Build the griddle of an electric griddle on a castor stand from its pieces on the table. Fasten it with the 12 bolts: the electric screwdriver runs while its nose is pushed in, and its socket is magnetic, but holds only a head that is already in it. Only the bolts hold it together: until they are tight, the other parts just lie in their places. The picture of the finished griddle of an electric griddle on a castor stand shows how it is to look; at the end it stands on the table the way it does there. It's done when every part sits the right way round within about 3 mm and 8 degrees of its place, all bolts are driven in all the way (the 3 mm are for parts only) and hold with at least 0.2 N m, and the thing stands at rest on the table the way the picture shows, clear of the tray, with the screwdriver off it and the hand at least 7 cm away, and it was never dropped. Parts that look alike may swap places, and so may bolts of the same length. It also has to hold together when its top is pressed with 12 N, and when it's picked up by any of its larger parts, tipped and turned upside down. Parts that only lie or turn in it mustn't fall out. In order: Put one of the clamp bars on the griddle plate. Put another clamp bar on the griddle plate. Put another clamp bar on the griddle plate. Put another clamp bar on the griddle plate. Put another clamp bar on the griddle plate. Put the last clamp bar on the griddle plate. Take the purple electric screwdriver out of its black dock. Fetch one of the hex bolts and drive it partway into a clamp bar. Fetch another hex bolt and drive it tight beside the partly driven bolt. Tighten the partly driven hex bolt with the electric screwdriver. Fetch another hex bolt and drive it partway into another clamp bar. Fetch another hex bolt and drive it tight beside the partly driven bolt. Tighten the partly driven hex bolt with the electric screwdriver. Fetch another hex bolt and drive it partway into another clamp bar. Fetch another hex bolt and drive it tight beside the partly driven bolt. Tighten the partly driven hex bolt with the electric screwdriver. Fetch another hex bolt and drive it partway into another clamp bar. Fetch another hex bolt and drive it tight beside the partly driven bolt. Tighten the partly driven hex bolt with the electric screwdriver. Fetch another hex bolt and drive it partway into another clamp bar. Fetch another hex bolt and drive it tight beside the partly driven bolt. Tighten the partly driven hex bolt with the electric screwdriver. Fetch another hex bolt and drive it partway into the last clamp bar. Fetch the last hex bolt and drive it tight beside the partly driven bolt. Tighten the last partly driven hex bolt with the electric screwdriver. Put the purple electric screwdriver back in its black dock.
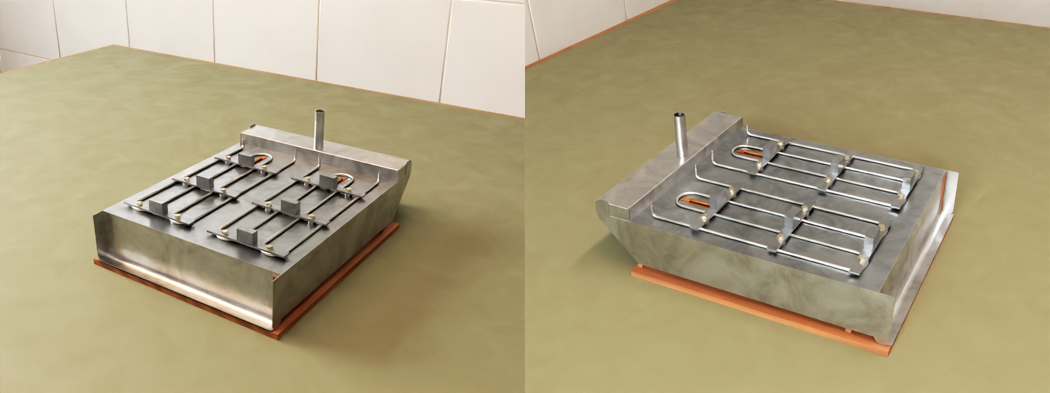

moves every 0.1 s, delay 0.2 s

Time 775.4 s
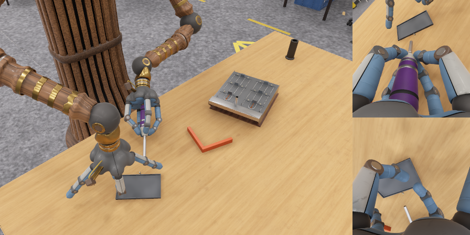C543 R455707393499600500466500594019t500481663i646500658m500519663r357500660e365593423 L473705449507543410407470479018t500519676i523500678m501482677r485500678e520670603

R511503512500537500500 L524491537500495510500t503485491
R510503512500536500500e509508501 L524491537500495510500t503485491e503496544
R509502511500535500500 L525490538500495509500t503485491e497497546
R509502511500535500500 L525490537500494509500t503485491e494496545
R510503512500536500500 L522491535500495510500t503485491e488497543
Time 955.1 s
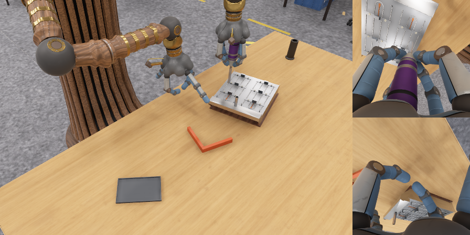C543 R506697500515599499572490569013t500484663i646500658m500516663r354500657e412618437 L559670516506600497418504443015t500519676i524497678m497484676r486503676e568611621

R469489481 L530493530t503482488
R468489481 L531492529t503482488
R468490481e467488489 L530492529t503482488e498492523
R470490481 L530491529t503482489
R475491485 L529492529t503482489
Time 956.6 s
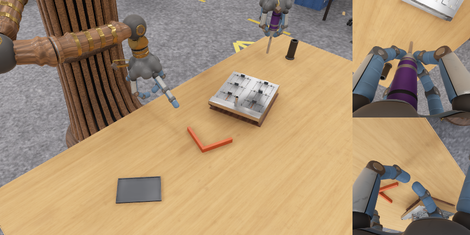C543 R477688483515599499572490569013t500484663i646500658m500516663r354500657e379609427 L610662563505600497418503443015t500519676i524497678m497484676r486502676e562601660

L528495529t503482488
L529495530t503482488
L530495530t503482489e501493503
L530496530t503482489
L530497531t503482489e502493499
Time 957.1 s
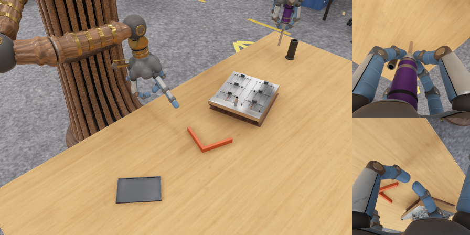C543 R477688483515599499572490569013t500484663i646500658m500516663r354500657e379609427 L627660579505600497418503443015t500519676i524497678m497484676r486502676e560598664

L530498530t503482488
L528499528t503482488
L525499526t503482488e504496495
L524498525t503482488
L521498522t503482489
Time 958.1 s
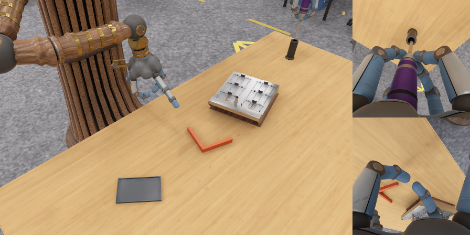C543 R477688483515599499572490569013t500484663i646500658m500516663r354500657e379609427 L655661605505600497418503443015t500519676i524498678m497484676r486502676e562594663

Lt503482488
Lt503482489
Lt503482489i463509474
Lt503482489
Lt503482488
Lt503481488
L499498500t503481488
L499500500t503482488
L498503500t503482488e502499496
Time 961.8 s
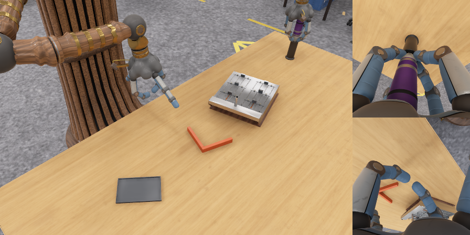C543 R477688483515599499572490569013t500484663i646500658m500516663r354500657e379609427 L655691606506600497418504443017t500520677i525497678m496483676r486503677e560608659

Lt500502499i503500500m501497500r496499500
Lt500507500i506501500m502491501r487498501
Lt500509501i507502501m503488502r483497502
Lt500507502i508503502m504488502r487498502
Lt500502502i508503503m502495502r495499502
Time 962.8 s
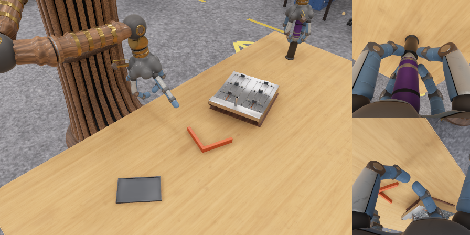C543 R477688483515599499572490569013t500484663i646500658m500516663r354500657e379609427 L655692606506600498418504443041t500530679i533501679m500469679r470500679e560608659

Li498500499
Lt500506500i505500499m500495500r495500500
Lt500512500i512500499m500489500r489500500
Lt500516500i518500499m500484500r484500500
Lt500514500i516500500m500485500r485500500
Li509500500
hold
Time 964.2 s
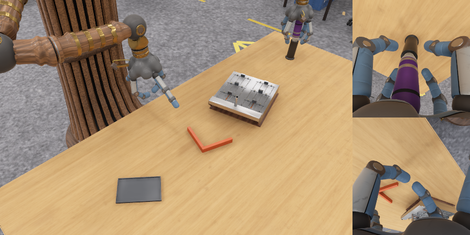C543 R477688483515599499572490569013t500484663i646500658m500516663r354500657e379609427 L655692606506600498418503443079t500549679i550500678m500451679r451500679e560608659

L499475500
L499470499501500501500
L500469500501500501500e507482496
L500468499501501502500
L500465498
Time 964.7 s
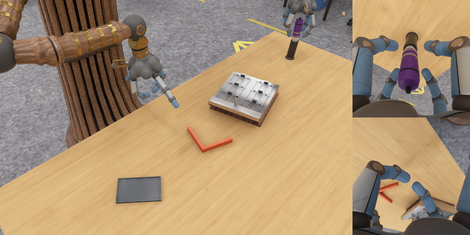C543 R477688483515599499572490569013t500484663i646500658m500516663r354500657e379609427 L655681605505600498418503443079t500549679i550500678m500451679r451500679e561604660

L500466497500500502500
L500467499
L499469499501500502500e507482492
L500471499
L500476499501500501500
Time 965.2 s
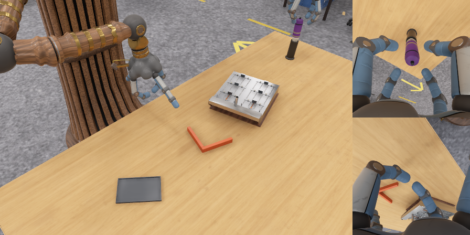C543 R477688483515599499572490569013t500484663i646500658m500516663r354500657e379609427 L656663605502600499417501444079t500549679i550500678m500451679r451500679e563595659

L499484500
L498491500500500501500
hold
hold
hold
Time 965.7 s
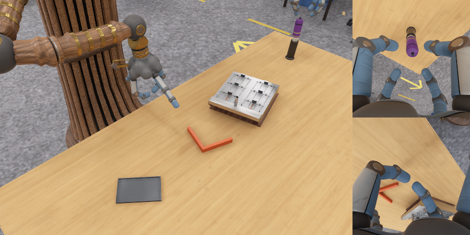C543 R477688483515599499572490569013t500484663i646500658m500516663r354500657e379609427 L656654604500600500417500444079t500549679i550500678m500451679r451500679e565589657

L498498500
hold
hold
hold
hold
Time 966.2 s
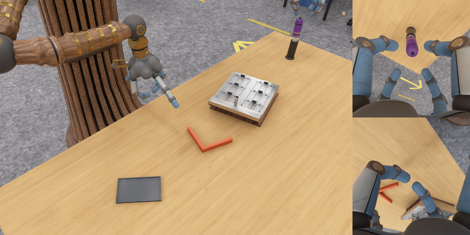C543 R477688483515599499572490569013t500484663i646500658m500516663r354500657e379609427 L656654604500600500417500444079t500549679i550500678m500451679r451500679e565588657

hold
hold
hold
hold
hold
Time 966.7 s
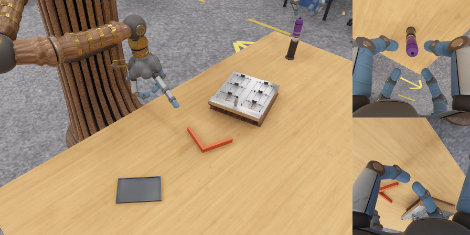C543 R477688483515599499572490569013t500484663i646500658m500516663r354500657e379609427 L656654604500600500417500444079t500549679i550500678m500451679r451500679e565588657

done
